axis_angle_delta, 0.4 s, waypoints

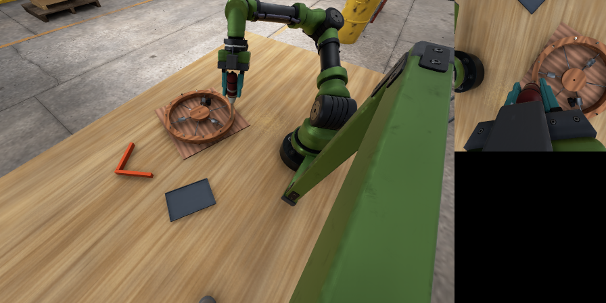R 302 54 178, -18 32 -93, 90 43 -3, 39. Camera 23 444 534, 34 -44 -83, -79 -61 0

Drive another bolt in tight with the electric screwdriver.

position: 0.2 0.0 -0.8; rotation: 0.11 -0.99 -0.03 1.0; gripper: 2.9
